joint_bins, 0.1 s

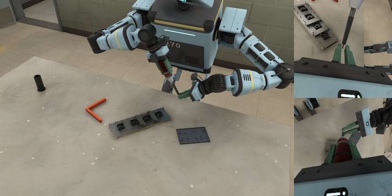R joints 107 27 -66 122 -90 81 -77, 383 16 244, 0 50 -87, 17 85 49, 37. L joints 82 62 -72 128 -82 43 -39, 380 103 116, 0 -79 -61, -100 -1 0, 11. Torso joints 390. Base. Camera 1352 357 921, -70 -32 -64, -42 91 0

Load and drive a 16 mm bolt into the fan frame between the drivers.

130 128 128 125 130 131 124 62 127 130 129 128 130 127 127 26 128 128 128 128
